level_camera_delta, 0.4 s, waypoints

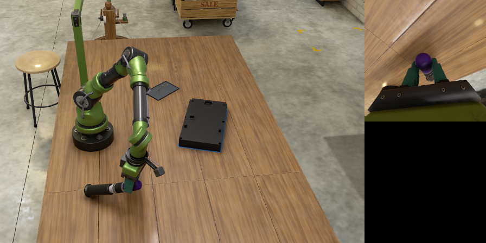R -141 1023 981, -18 98 7, -34 0 -94, 34. Camera 1902, 2 61 79, 100 -3 0

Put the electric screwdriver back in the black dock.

R474473508501500503491
